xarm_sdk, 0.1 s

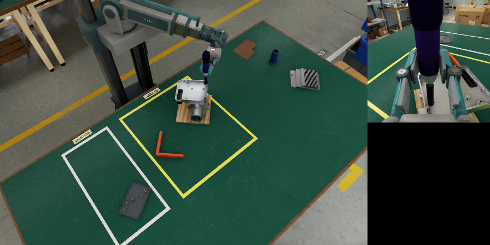R 608 119 244, 51 -86 0, -86 -51 0, 29. Base. Camera 1283 -489 1185, -45 31 -84, 62 78 -5
arm.set_servo_cartesian([607.7, 119.0, 243.7, 167.6, -89.8, -47.0])
arm.set_gripper_position(254)
base.move(0.0, 0.0, 0.0)

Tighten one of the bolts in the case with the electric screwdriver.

arm.set_servo_cartesian([611.5, 122.2, 241.7, 171.9, -89.9, -51.2])
arm.set_gripper_position(0)
base.move(0.0, 0.2, 0.0)
